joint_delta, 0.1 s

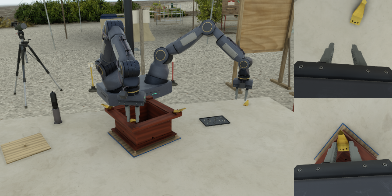R joints -12 49 -31 65 3 67 30, 594 -278 185, 0 0 -100, -64 -77 0, 28. L joints 36 44 -1 73 -19 52 -79, 475 521 70, -1 -1 -100, 80 60 -1, 42. Torso joints 515. Base. Camera 1470 -656 659, -83 42 -37, 47 88 -3

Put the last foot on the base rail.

R500500500500500500500472 L562533527438494515372500 B500500500
